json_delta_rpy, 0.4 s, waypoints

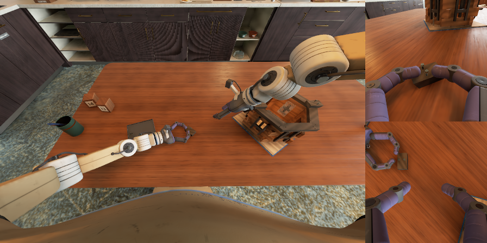R 426 -163 181, 34 33 -88, 71 -71 0, 48, tips 0 -32 146, 0 32 146. L 426 -29 34, 40 -90 -18, -91 -41 0, 15, tips 0 16 130, 0 -16 130. Base. Head 0 55. Camera 94 -1 586, 57 0 -82, 0 -100 0

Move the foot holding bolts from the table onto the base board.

{"right": {"position": {"x": -0.2, "y": 103.6, "z": -91.6}, "rotation": {"roll": -8.6, "pitch": 8.9, "yaw": -0.3}, "thumb": {"thumb_x": 0.0, "thumb_y": -0.5, "thumb_z": 0.6}, "index": {"index_x": 0.0, "index_y": 0.3, "index_z": -0.5}}, "left": {"position": {"x": -1.7, "y": 102.8, "z": 120.1}, "rotation": {"roll": 14.2, "pitch": 6.4, "yaw": 0.5}, "grip": 0.11, "thumb": {"thumb_x": 0.0, "thumb_y": -0.1, "thumb_z": 0.0}, "index": {"index_x": 0.0, "index_y": 0.4, "index_z": 0.3}}, "base": {"forward": 0.0, "left": 0.1, "turn_left": 0.0}, "head": {"pan": 0.1, "tilt": 0.0}}
